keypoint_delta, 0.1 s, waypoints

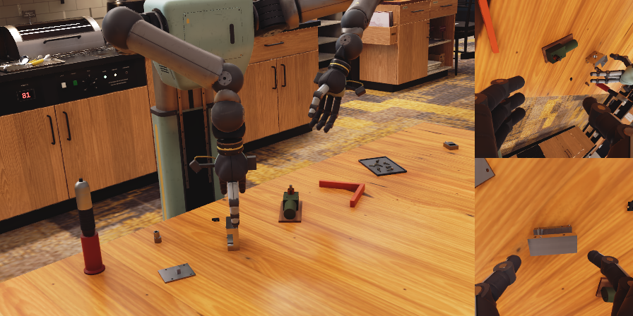R -42 572 1315, 0 100 0, -3 0 100, 85, tips 0 -52 145, 23 102 129, 0 51 147, -23 102 129. L 194 447 1636, -47 77 -44, -31 -61 -73, 74, tips 0 47 145, 23 -45 147, 0 -45 147, -23 -45 146. Base. Camera 660, -2 32 95, 100 6 0

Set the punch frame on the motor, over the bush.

R500500500499500496500500505t500500500i500500500m500500500r500500501 L489492493491510513534511498t500500500i500500500m500500500r500500500 B500501500
